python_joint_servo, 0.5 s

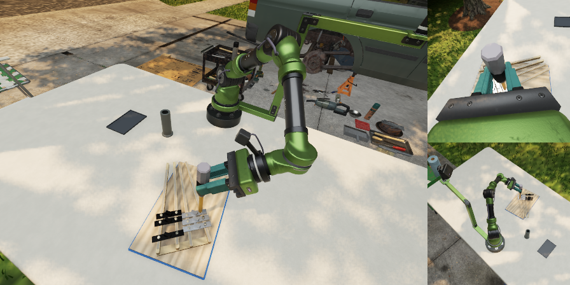R joints -54 46 -24 78 -70 89 -91, 487 158 175, 41 -77 -50, -88 -47 0, 29. Camera 721 275 562, -66 -29 -69, -47 88 8
arm.servo_j([-0.945, 0.801, -0.419, 1.357, -1.227, 1.555, -1.584])
arm.gripper.move(0.029)

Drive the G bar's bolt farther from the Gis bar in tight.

arm.servo_j([-0.884, 0.738, -0.382, 1.410, -1.164, 1.459, -1.555])
arm.gripper.move(0.000)
